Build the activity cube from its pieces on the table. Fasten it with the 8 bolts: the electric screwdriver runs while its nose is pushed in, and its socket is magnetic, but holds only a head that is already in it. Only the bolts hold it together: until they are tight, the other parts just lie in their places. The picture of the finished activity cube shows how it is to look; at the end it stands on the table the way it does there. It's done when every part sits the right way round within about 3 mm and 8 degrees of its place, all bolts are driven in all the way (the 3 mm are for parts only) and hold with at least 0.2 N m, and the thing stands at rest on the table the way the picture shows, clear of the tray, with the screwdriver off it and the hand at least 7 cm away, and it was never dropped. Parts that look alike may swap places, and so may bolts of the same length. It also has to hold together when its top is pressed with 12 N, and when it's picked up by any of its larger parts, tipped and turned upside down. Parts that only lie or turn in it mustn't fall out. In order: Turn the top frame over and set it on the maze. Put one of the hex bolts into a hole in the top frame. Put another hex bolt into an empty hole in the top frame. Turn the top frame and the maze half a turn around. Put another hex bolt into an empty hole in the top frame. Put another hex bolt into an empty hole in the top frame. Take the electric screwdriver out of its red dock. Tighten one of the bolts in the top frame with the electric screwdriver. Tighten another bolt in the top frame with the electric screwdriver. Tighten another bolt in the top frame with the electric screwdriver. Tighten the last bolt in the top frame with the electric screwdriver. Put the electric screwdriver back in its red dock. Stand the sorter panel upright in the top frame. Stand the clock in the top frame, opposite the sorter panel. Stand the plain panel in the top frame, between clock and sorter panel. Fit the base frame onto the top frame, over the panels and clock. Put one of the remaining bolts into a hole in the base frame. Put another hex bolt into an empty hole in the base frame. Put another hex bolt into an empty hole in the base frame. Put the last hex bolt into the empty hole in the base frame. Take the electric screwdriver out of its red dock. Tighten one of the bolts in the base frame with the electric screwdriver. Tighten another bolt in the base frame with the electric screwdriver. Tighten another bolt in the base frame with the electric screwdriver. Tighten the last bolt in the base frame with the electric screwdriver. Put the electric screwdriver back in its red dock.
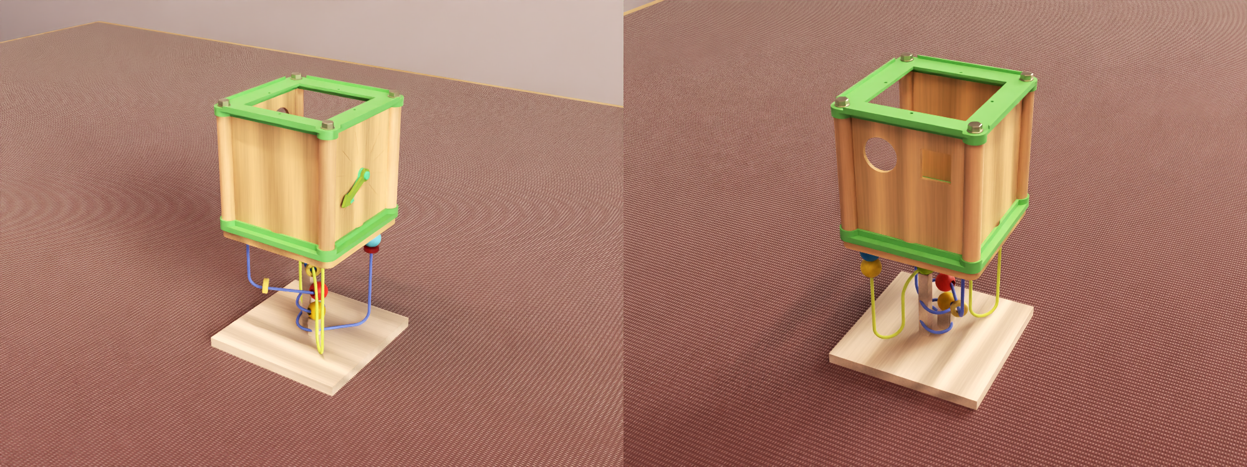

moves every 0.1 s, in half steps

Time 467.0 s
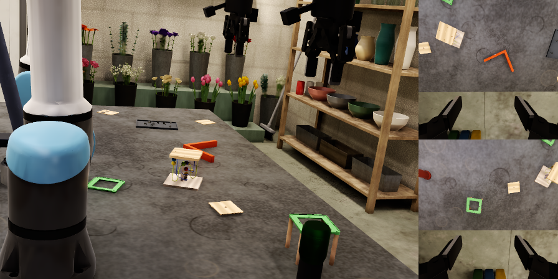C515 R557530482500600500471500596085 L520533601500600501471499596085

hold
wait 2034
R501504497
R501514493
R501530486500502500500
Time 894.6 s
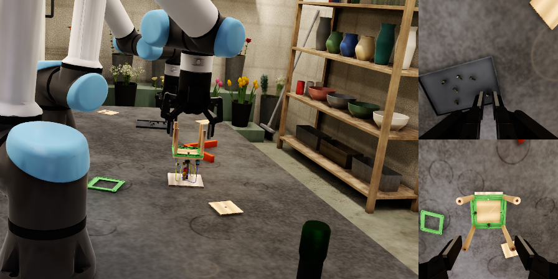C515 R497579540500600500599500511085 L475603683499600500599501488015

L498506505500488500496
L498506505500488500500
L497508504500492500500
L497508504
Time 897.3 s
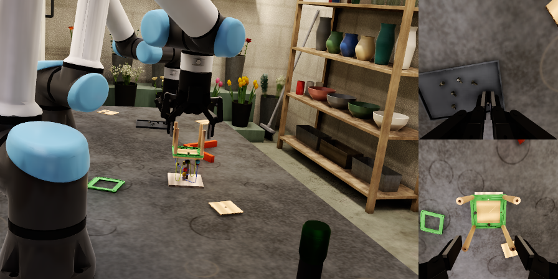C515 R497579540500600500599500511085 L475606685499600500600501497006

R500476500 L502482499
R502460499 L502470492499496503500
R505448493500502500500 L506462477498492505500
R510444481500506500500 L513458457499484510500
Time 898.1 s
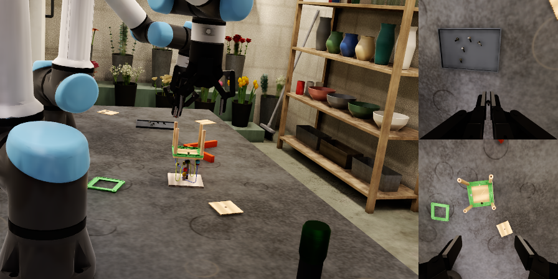C515 R502561531500600500600500501085 L480593669486599499598513517006

R551470413498526501500 L535472401502464524500
R550474412498526501500 L532472403503464526500
R551478409498526501500 L531472401505464527500
R553482408499526498500 L532474399507464526500
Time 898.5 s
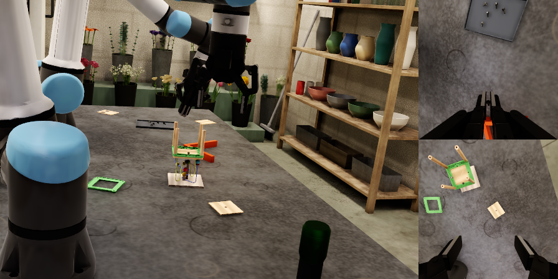C515 R514554509499600501598501480085 L488586645467594498583530546006

R550488412497526499500 L532480399507466526500
R548492420497524499500 L534480400510466527500
R541494433498520501500 L535480401512466526500
R529496453498514501500 L537482400512466527500
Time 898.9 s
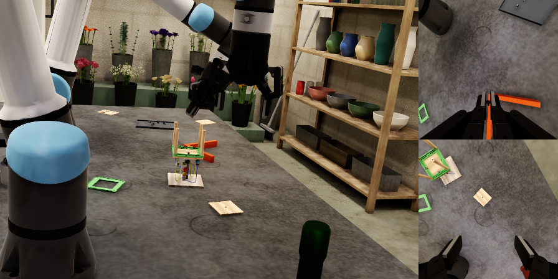C515 R524552492499600501593501463085 L495581623452588496563538568006

R519498472497508499500 L534484400512468527500
L533486401515468528500
R503500496 L533486398517470527500
L536488399518472529500
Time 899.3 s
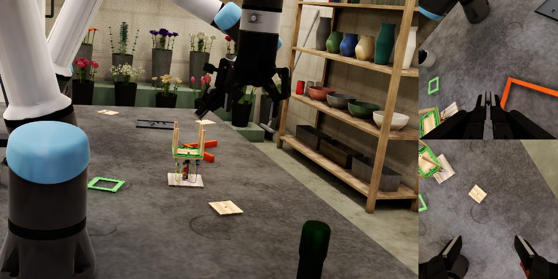C515 R526551489500600500592500460085 L502577602437578495538537585006

L538488398520472528500
L537492400520472528500
L535494401522472529500
L534496400523474531500
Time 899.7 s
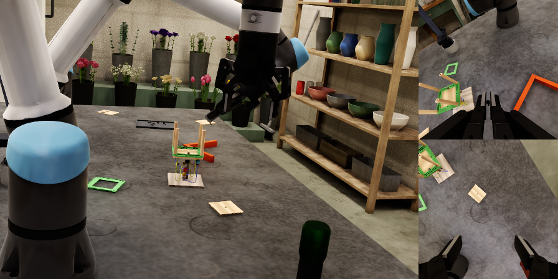C515 R526551489500600500592500460085 L510574580425566493514526595006

L534496400525476530500
L535498401525478530500
L529502407524480528500
L515510423520484524500
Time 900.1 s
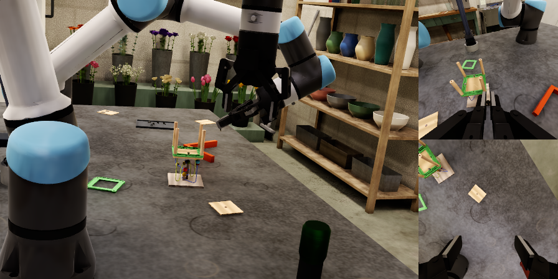C515 R526551489500600500592500460085 L517573559415552492496508600006

L498518442514488517500
L481526465507492510500
L469532480503496505500
L463532490
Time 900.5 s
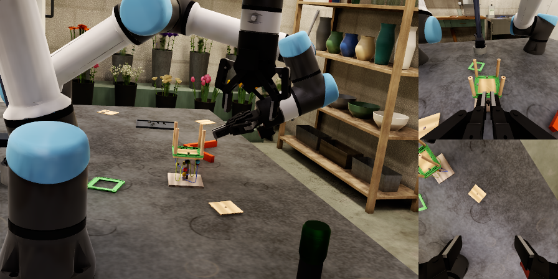C515 R526551488500600500592500460085 L513578550411545491490500600006

L466526496
L476516497
L486510499
L496504500
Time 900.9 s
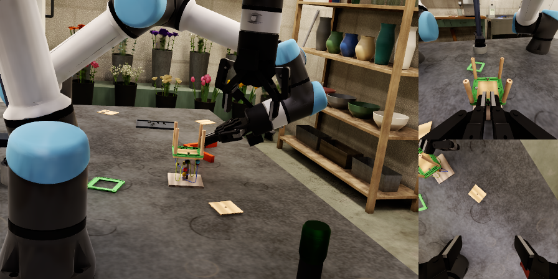C515 R526551489500600500592500460085 L507582550411545491490500599006

hold
hold
hold
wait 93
L499502498
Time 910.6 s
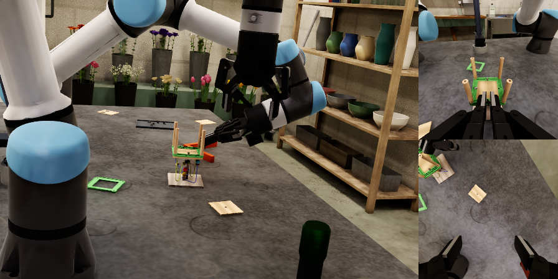C515 R526551489500600500592500460085 L507582550411545491490500599006

hold
L495504498
L492502498
L491504496
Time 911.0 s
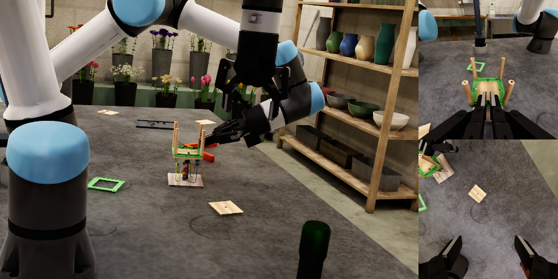C515 R526551489500600500592500460085 L506583549411545491490500599006

L494504497
L494506497
L495506498
L496504500
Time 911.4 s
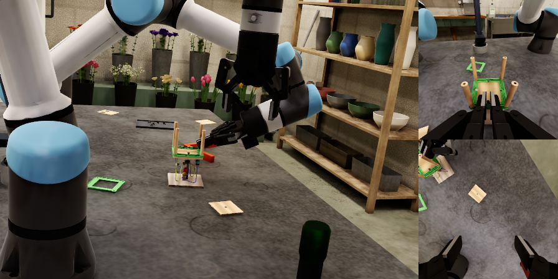C515 R526551489500600500592500460085 L505584549411545491490500599006

L496504500
hold
hold
hold
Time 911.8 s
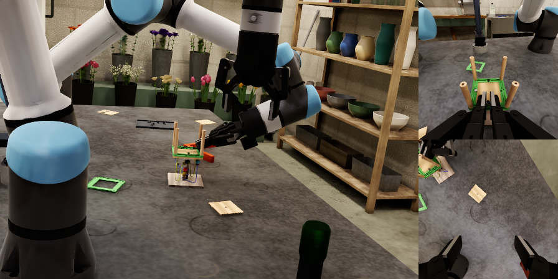C515 R526551489500600500592500460085 L504585549411545491490500599006

hold
hold
hold
hold
L500502500503502501500
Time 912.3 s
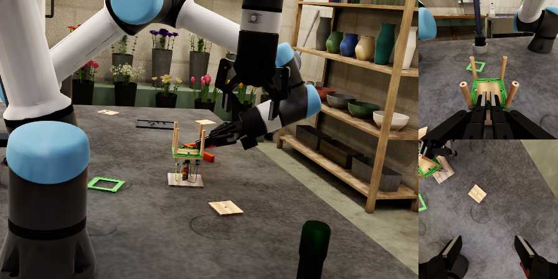C515 R526551489500600500592500460085 L504585549411545491490500599006

hold
L500504500500502500500
L500504500
hold
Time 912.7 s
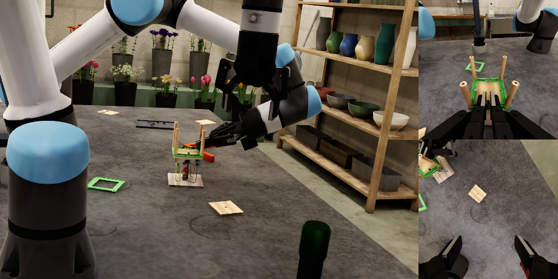C515 R526551489500600500592500460085 L504585549411545492491499600006

hold
L499504498
hold
L497504499
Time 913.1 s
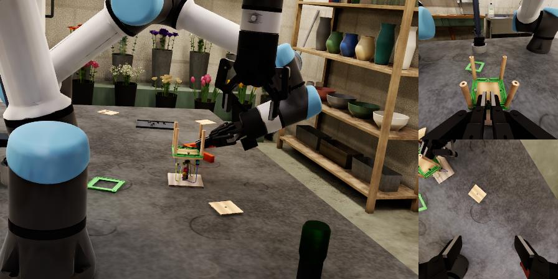C515 R526551489500600500592500460085 L504585549411545492491499600006

hold
hold
L497504499
L495502498
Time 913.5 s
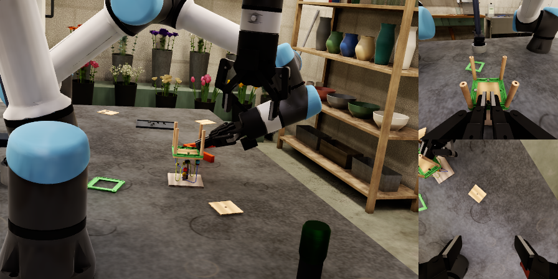C515 R526551489500600500592500460085 L504585549411545492491499600006

hold
L497504499
hold
hold
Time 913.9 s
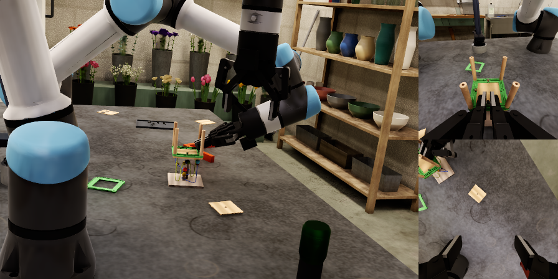C515 R526551489500600500592500460085 L504585549411545492491499600006

L500504500
hold
L500502500
hold
